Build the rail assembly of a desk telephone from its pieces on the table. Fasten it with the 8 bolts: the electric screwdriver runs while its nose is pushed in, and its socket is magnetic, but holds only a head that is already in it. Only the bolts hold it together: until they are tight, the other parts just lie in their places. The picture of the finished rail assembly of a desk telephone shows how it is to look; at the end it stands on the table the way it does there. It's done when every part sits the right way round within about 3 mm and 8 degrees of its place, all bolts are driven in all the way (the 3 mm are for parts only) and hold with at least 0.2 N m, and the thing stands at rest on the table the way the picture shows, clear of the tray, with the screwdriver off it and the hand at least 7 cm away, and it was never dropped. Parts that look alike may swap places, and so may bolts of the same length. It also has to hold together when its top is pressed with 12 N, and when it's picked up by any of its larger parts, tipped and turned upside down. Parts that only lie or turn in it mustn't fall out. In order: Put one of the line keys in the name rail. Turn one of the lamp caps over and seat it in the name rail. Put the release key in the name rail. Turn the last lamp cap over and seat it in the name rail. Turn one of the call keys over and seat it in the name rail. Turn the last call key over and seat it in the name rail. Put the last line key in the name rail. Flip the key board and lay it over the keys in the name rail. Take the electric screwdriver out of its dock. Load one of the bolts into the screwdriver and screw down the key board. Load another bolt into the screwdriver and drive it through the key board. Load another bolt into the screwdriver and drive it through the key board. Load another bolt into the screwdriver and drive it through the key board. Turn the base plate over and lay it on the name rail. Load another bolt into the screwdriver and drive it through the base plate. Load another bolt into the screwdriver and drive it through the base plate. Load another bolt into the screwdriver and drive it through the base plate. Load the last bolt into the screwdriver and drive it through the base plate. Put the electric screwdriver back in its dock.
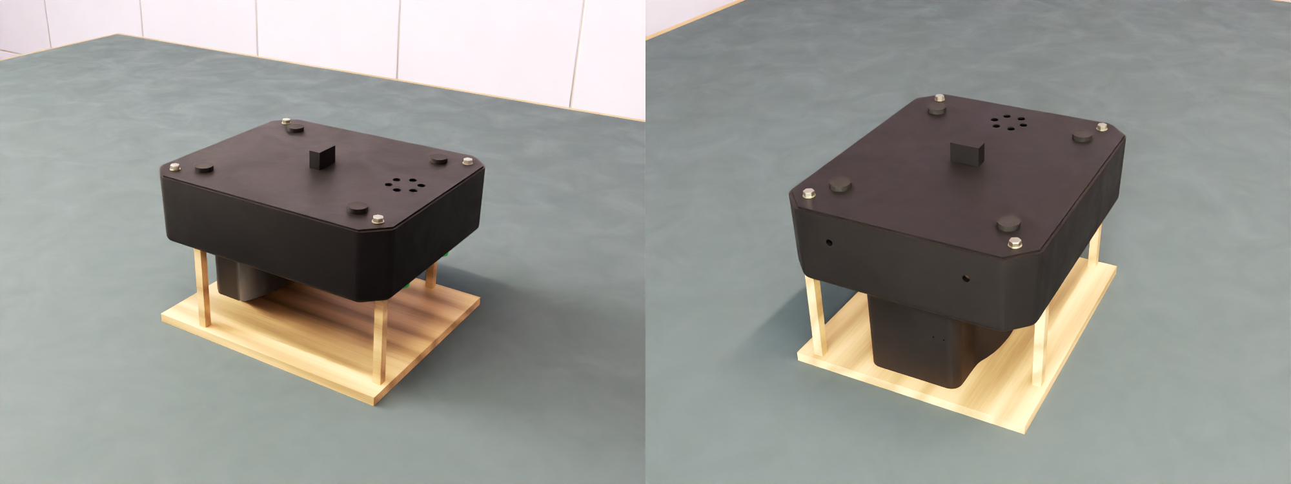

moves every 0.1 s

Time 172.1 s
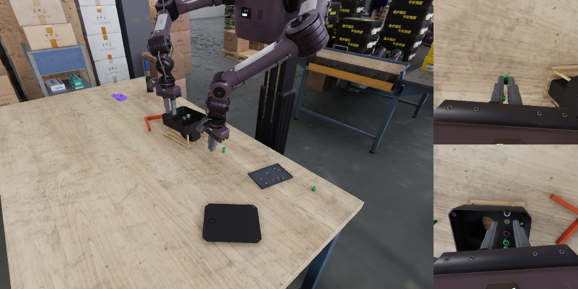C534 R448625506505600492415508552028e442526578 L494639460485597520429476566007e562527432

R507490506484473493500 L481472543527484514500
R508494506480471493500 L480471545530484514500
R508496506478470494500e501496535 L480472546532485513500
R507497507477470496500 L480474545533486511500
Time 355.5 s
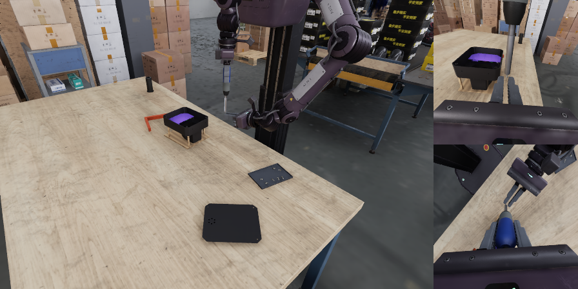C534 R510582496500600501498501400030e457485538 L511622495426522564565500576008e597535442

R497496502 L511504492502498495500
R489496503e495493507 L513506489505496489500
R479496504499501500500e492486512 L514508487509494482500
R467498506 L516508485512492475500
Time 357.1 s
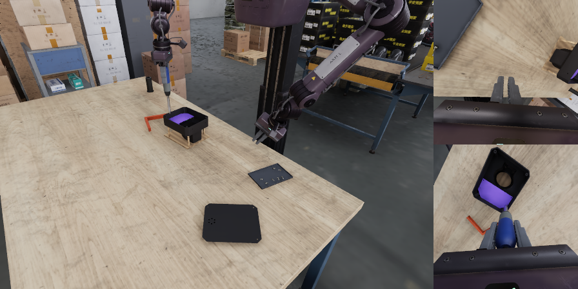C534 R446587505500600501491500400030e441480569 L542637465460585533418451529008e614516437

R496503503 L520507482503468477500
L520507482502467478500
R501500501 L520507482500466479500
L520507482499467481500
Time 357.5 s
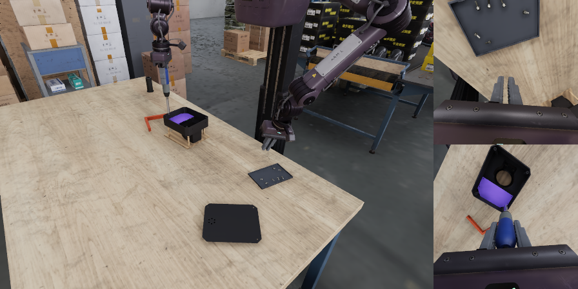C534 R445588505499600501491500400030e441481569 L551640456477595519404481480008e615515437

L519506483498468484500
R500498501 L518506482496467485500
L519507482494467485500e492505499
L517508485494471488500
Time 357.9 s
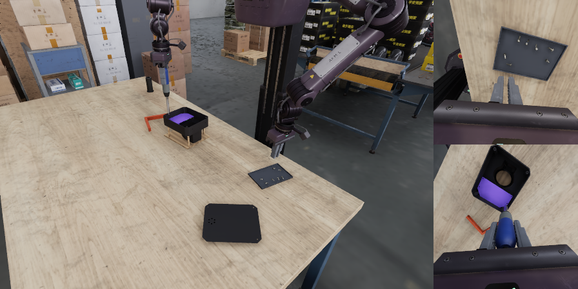C534 R445588505499600500491500400030e441481569 L559643448493600505423498437008e614517437

L512509488495477491500
L508510493497485494500
L505510497498492497500
L502508500
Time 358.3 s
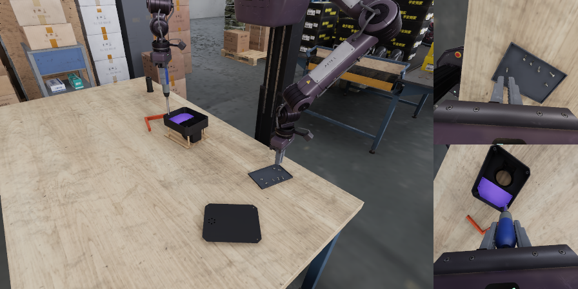C534 R445588505499600501491500400030e441481569 L562648445500600501437501422008e611520438

L500505501
L499503501
hold
hold
hold
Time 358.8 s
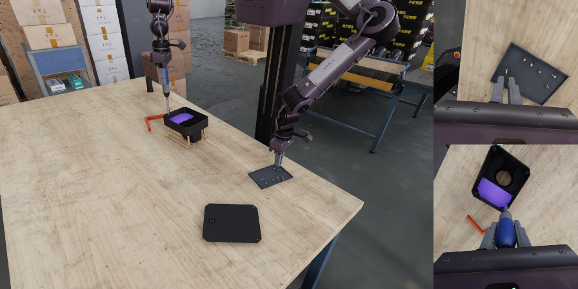C534 R445588505499600500491500400030e441481569 L562650444500600500437501423008e610521438

hold
hold
hold
hold
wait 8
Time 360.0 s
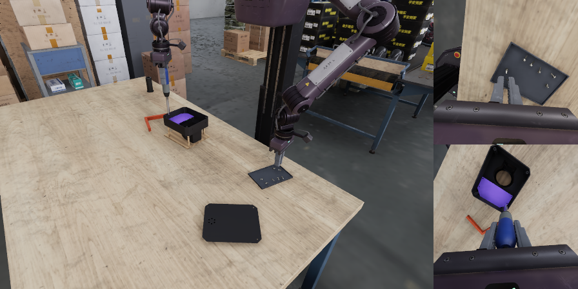C534 R445588505499600500491500400030e441481569 L562649444500600500437501423008e610521438

hold
hold
hold
hold
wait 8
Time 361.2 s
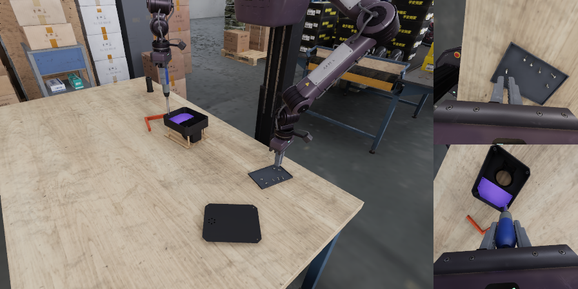C534 R445588505499600500491500400030e441481569 L562649444500600500437501423008e610521438

hold
hold
hold
hold
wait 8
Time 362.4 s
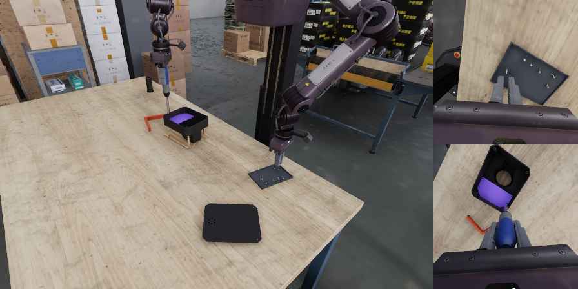C534 R445588505499600501491500400030e441481569 L562649444500600500437501423008e610521438

hold
hold
hold
hold
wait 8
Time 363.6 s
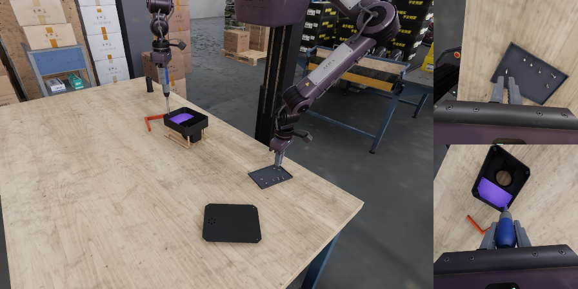C534 R445588505499600500491500400030e441481569 L562649444500600500437501423008e610521438

hold
hold
hold
hold
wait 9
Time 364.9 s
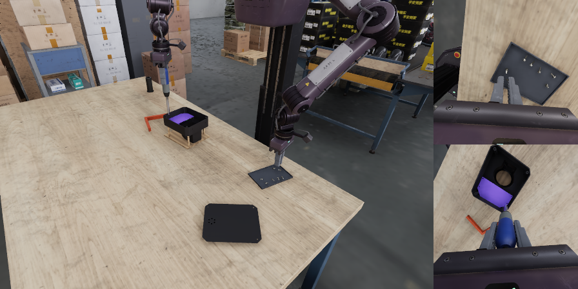C534 R445588505499600500491500400030e441481569 L562649444500600500437501423008e610521438

hold
hold
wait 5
R500500501 L501500501
R500501500 L501502501
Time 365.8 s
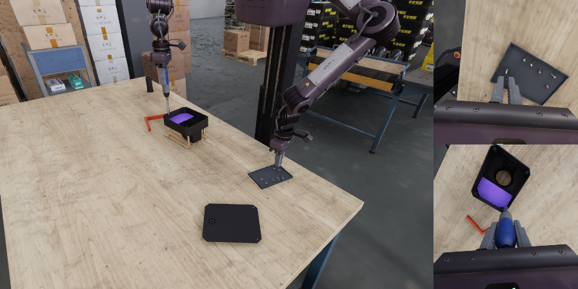C534 R445589505499600501491500400030e441481568 L562650444500600500437500423008e610521438

R499505499 L501505501
R499511499 L501508500500499500500
R499515500 L501509500
R500515500 L500508501
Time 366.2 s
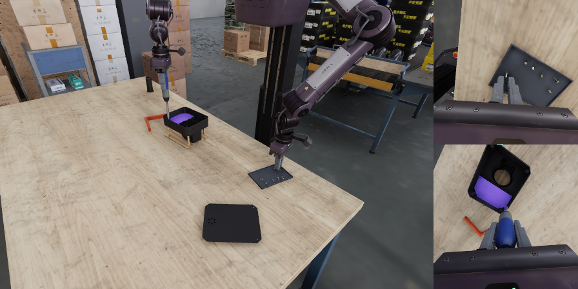C534 R444594503500600501491501400030e442484566 L562654444500600501437501422008e609524439

R501512501 L500507501
R501507502 L501504501
R501503502 L500501501
hold
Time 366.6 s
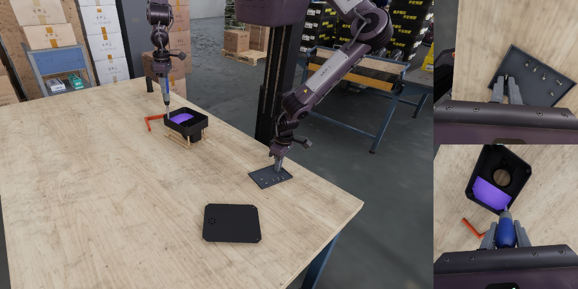C534 R445598503499600500491500400030e442487565 L562655444500600501437501422008e608525439

L500499501
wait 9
R500499502
R499500502
R499501502
R499501502
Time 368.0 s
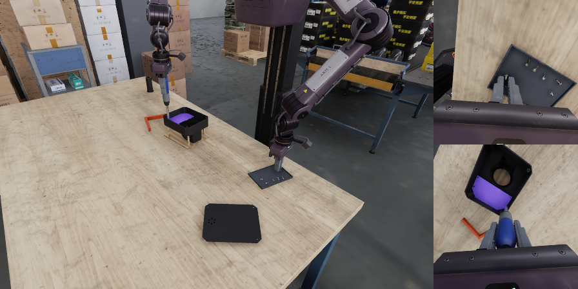C534 R444598504500600501491500400030e442487565 L562655444500600501437501422008e608525439

R500501502
hold
R500500502
R500500501
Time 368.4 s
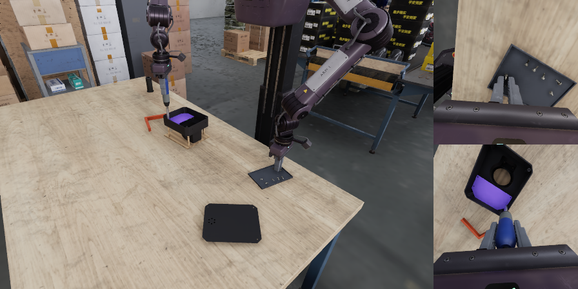C534 R444599504499600500491500400030e442487565 L562655444500600501437501422008e608525439

R501500501
R501500502
hold
hold
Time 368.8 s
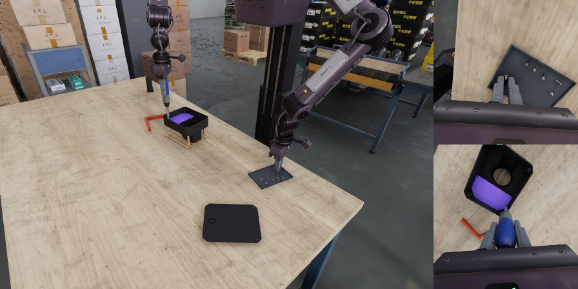C534 R444600504499600500491500400030e442488565 L562655444500600501437501422008e608525439

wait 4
L501500501
L501501501
hold
hold
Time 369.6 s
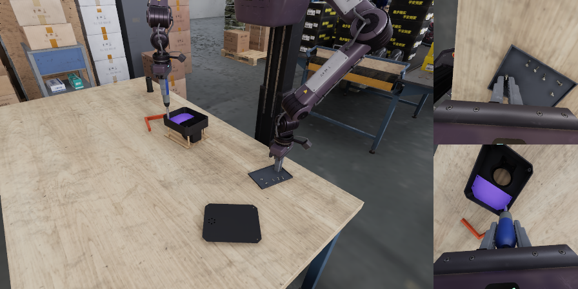C534 R444600504499600500491500400030e442488565 L562656444500600501437501422008e608525439

L500499501499500500497
hold
hold
hold
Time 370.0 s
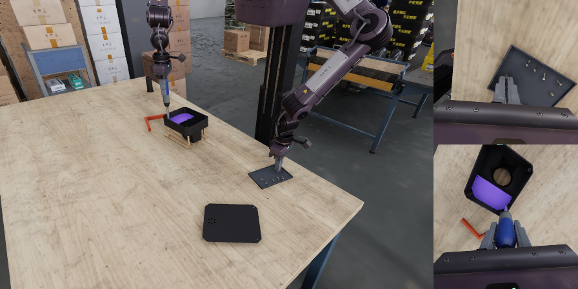C534 R444600504499600500491500400030e442488565 L562656444500600500437500422003e608525439

hold
hold
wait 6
R500499501
hold
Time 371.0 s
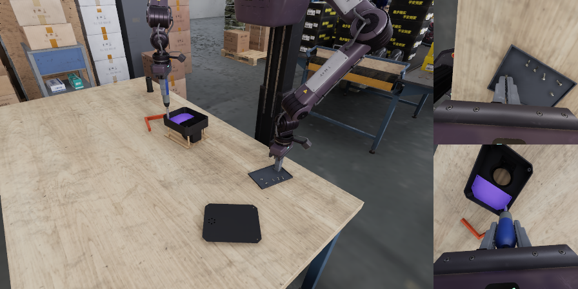C534 R444600504499600501491500400030e442488565 L562656444500600500437500422002e608525439

hold
R500500501
hold
R499500500
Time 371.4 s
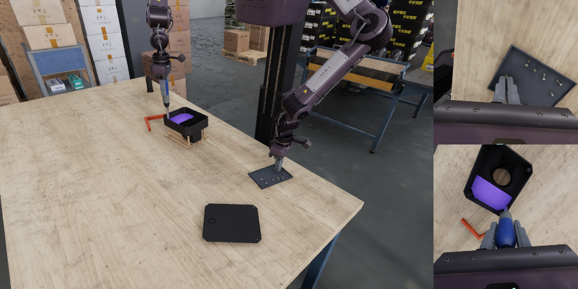C534 R444600503500600501491501400030e442488565 L562656444500600500437500422002e608525439

hold
R501500500
hold
R502500501499500500500
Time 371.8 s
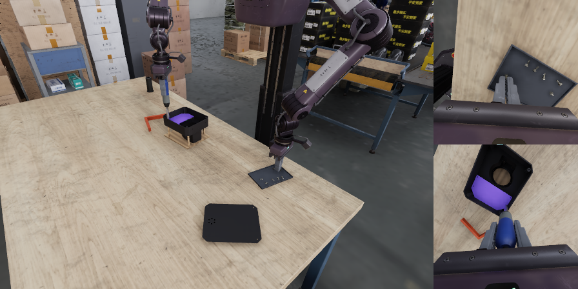C534 R444600503499600501491501400030e442488564 L562656444500600500437500422002e608526439

R502500503
R501500503
R500500503
R499500503
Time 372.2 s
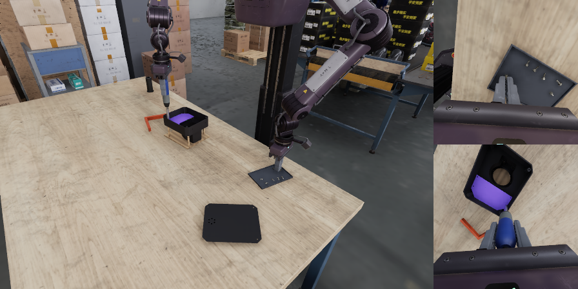C534 R444600504499600500491500400030e442488565 L562656444500600500437500422002e608526439

hold
R499500502
R499500501
R499500500
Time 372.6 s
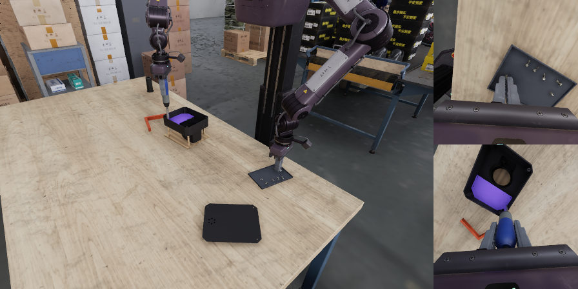C534 R444600503500600500491500400030e442488565 L562656444500600500437500422002e608525439

hold
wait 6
R500500501
R501500502
R502500503
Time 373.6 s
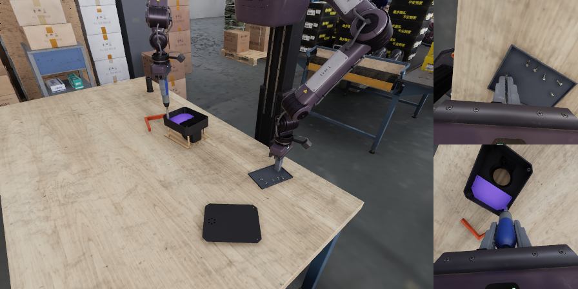C534 R444600503500600501491501400030e442488565 L562656444500600500437500422002e608526439

R502500503
hold
hold
hold
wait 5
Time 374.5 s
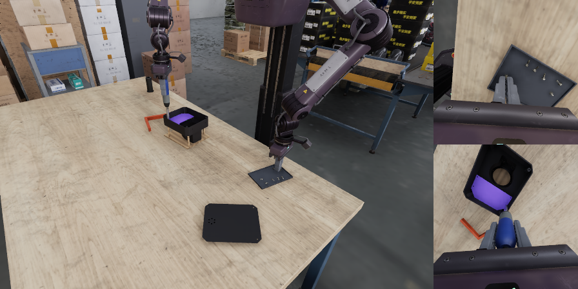C534 R444600504499600500491500400030e442488565 L562656444500600500437500422002e608525439

L500497501
R499501501 L500494502
R499502500 L499490502500502501500
R499503501 L497485504501504501500
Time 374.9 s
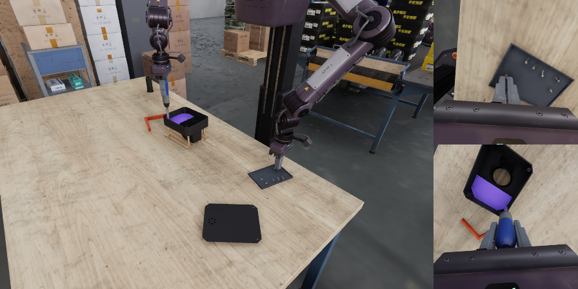C534 R444600503500600501491501400030e442488565 L562653444499600500436500423002e609524439

R500504501 L494483507502510503500
R500505501 L489483511503517506500
R500505502 L485486515504524508500
R500505502 L481490519505531510500
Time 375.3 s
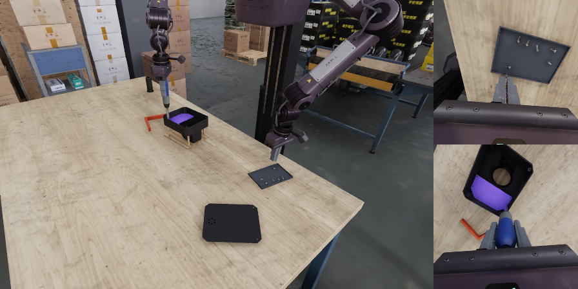C534 R444601503500600501491501400030e442489564 L556646450491599507416496446002e612519438

R500505502 L479492521504534512500
R500506502 L478493522503534514500
L479493521502533515500e496498497
R500506502 L479492520500533516500
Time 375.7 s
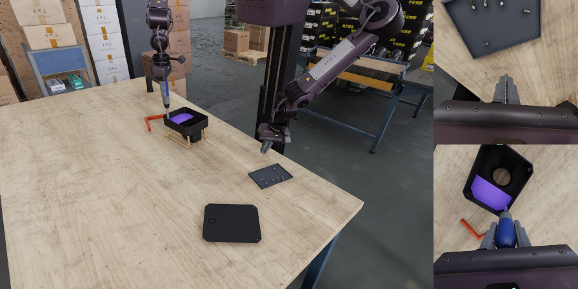C534 R444601503500600501491501400030e442489564 L547643459476595520403477495002e611519437

L480491520499533517500
L480491522498532519500
R500506502 L479491522497532520500
L478491523495533522500
